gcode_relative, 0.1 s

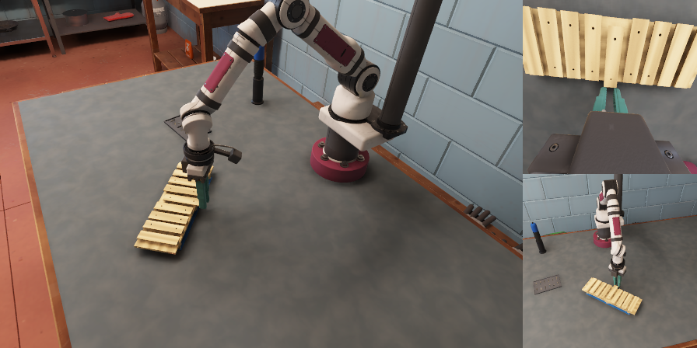R 434 -20 39, 0 0 -100, -67 -75 0, 12. Camera 667 580 685, -42 -63 -66, -85 53 4

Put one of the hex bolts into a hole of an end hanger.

G91 G1 X1.3 Y-1.2 Z0.0
